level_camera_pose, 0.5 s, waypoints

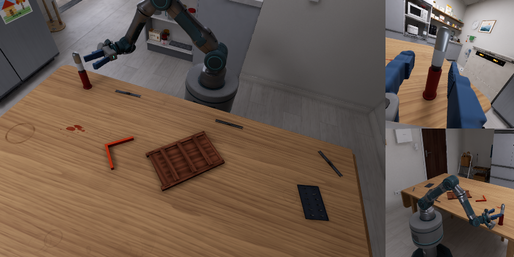R -505 745 1011, -74 0 -67, -67 1 74, 70. Base. Camera 887, 7 79 61, 100 -9 0
R374686503426500433433501574070 B500500500

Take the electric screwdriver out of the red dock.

R372686499
